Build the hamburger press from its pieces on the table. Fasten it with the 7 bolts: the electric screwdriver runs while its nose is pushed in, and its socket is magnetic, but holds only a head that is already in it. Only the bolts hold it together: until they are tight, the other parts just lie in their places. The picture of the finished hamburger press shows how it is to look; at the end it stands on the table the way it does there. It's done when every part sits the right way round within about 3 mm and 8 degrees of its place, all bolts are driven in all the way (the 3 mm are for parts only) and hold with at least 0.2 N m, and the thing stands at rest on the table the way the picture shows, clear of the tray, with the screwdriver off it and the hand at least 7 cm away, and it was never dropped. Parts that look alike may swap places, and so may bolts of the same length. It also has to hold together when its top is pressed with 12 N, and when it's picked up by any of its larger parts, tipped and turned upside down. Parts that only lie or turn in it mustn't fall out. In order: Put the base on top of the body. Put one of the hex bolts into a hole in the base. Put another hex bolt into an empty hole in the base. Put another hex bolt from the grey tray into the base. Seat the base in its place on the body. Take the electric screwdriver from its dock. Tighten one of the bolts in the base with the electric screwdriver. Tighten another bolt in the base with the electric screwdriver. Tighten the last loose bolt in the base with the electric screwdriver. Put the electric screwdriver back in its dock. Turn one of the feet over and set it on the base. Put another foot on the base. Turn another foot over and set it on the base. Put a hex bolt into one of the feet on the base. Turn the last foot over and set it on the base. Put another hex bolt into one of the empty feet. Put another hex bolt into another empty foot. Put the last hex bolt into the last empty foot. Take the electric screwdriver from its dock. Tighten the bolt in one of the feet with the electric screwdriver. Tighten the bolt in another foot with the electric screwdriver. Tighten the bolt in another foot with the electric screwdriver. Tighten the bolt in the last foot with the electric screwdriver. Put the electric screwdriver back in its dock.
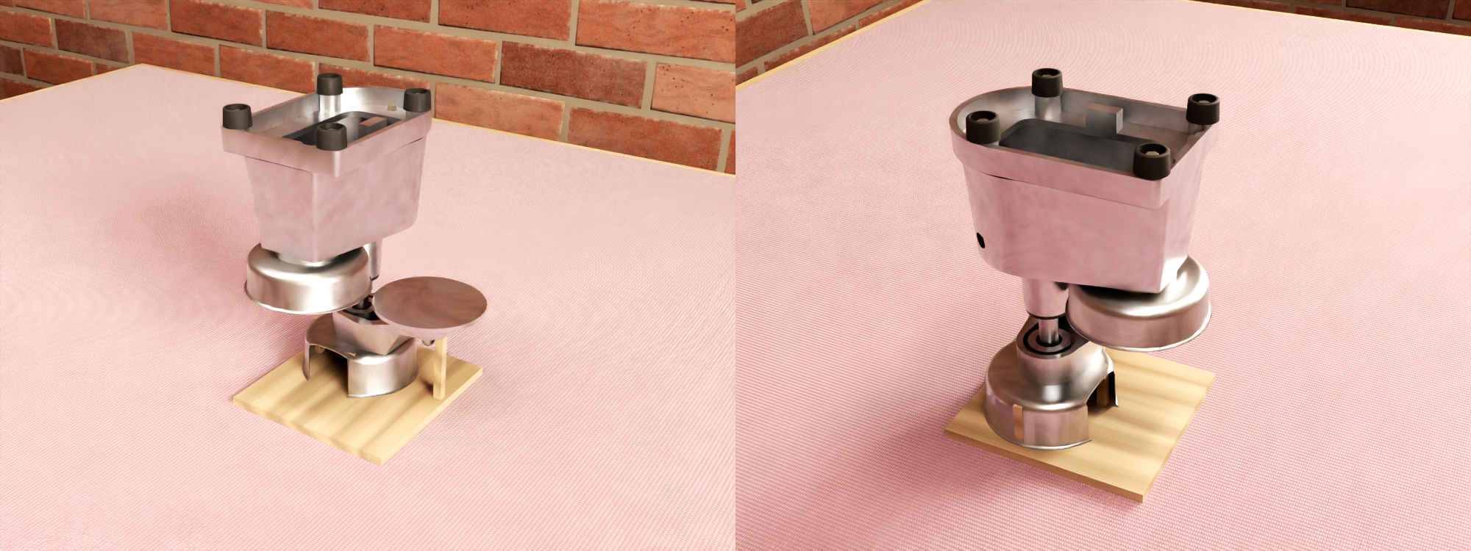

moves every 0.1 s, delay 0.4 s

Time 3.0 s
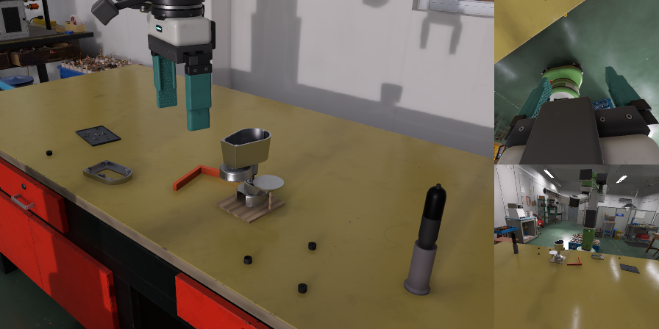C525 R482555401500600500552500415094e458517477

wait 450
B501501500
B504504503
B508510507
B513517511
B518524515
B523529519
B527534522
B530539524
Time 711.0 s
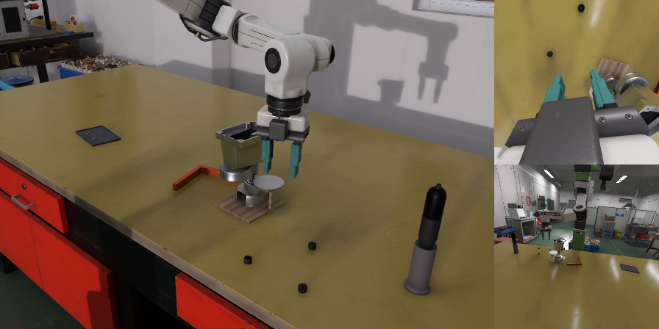C525 R520612461500600500409499541046e482540533

R478537478499524500500
R482532481499520500500
R488525487500513500500
R493517493500506500500
R498508498
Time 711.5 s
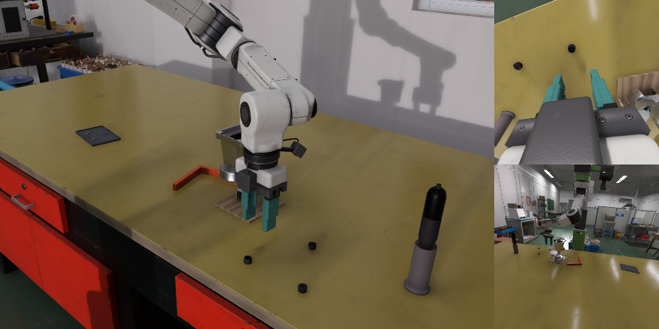C525 R509632448500600500438499578046e487547523

hold
R500499500500500500500
hold
hold
R500500499
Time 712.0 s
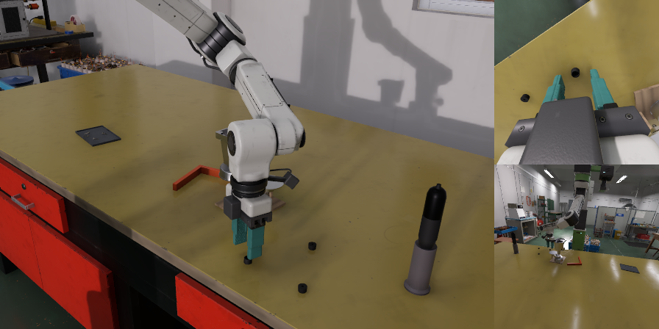C525 R505640444500600500448500585046e488550519

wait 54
R500501500500500500482
R501506500
R501510499
R500512499
R500511500
R501509500
R501507500500500500483
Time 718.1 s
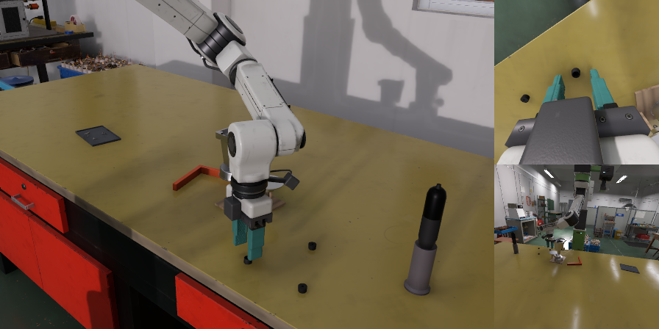C525 R506642444500600500448500585040e488552518

R500504500
hold
hold
R500498500
R500488501500500500495
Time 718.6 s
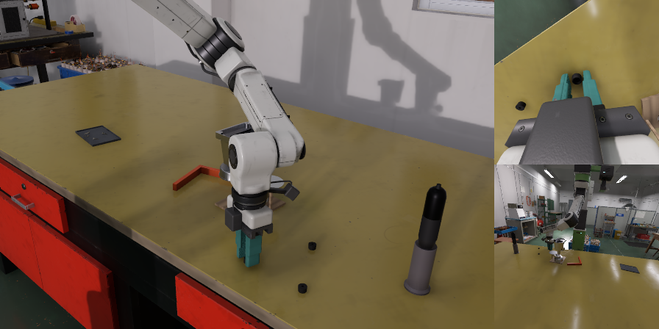C525 R506647444499600500448499585016e487553516

R501476504500497500500
R505465513500490500500
R508459523500483500500
R509456527500479500500
R508456528500478500500
R508456528500477500500
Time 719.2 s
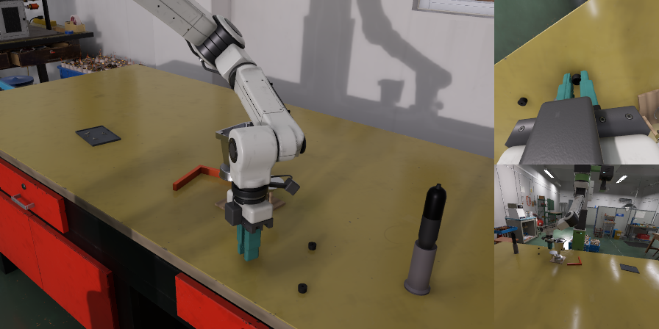C525 R506640445500600500445500584016e487550521

R507456529501477501500
R505456530501477501500
R504456531500477500500
R503456532500477500500e480479522
R503457533500477501500
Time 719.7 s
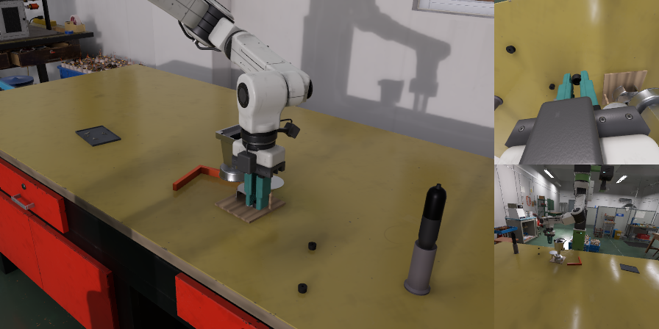C525 R511617459500600500417500556016e478540535

R500462537500477501500
R497469542500476500500
R495475546500476500500
R493481548501476500500
R490490550501476500500
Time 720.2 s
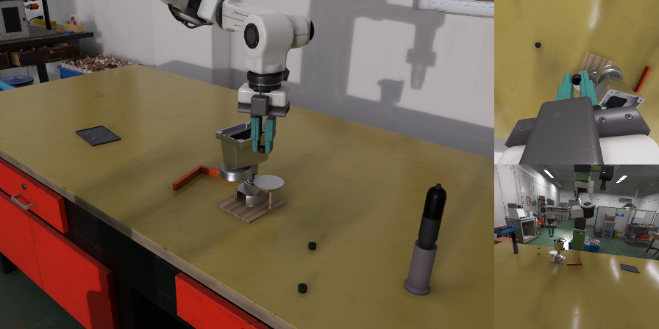C525 R513594476500600500402500518016e466530547

R488500549500475500500
R486514544500476501500e456504503
R486524535500479500500
R491527522500486500500
R496523511500493500500
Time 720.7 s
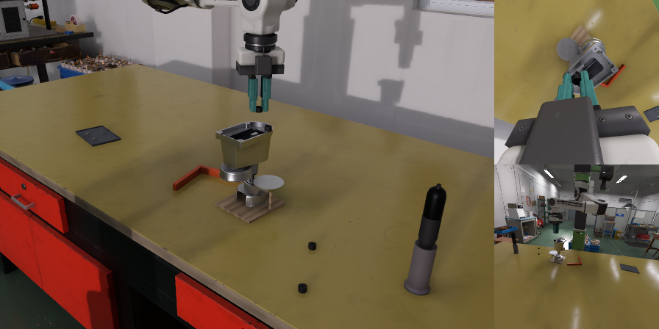C525 R509584501500600500404500474016e443526554

R499513504501497500500
hold
R500500500
hold
hold
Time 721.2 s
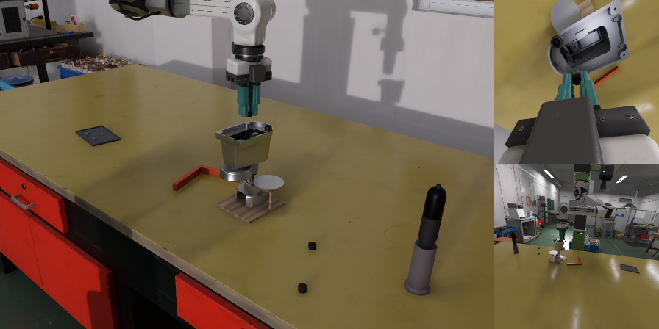C525 R505595514500600499414499448016e432531553

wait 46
R500501500
R500503501
R499505501
R499505500
R499504500
R500503500
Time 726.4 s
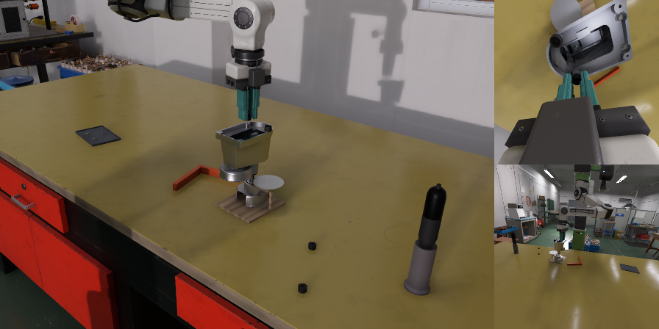C525 R505596515500600500415500448016e432532553

R500502500500500500515
R500502500500500500508
hold
hold
hold
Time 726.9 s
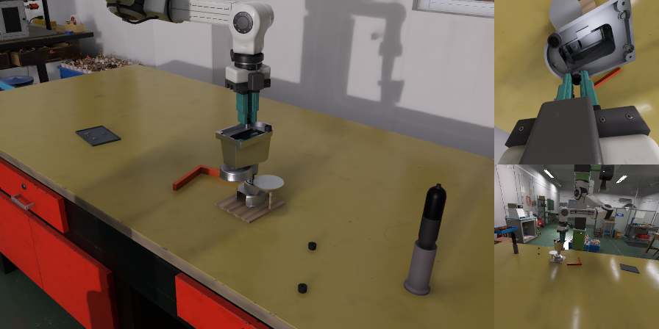C525 R504598515500600500415500448016e431532552

hold
hold
hold
hold
hold
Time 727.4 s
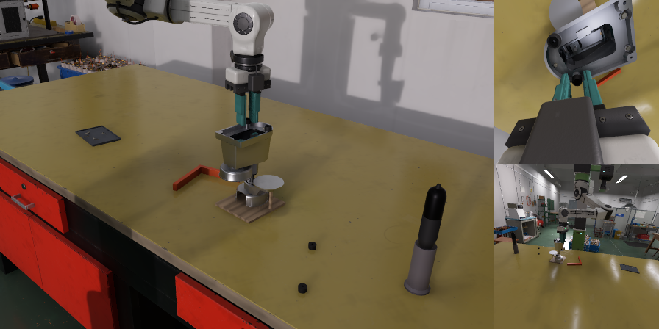C525 R504599515500600500415500448024e431533552

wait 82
R500498500
R500490500
R500481500
R500476500
R500476500
R499485499
R500495500
hold
